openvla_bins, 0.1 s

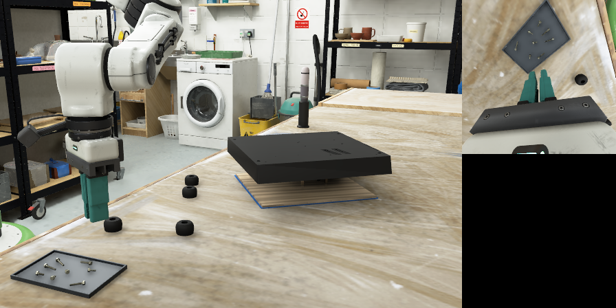R -214 91 759, 0 97 25, -61 -20 77, 10. Base. Camera 375, 0 -97 -26

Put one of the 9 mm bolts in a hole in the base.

129 131 126 130 144 129 28 128 128 128
